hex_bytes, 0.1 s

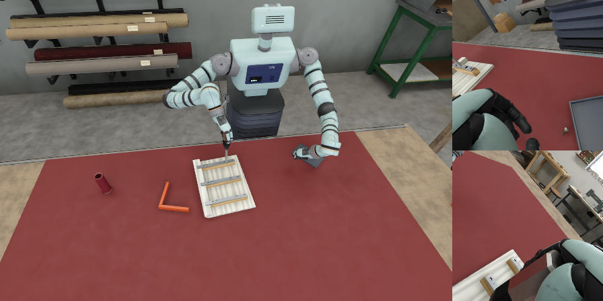R 11 765 751, 8 100 2, 47 -1 -88, 25, tips 7 21 104, 19 59 105, 4 59 105. L 380 929 774, 15 96 25, 97 -8 -24, 2, tips 14 -29 90, 15 -50 92, 5 -37 62. Base. Camera 981, 1 75 66, 100 -1 0

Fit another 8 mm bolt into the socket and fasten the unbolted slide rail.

7FB7DA80B800800800DEF800800800800800800800800800800800800800800800F99800800800800800800800800800800800800
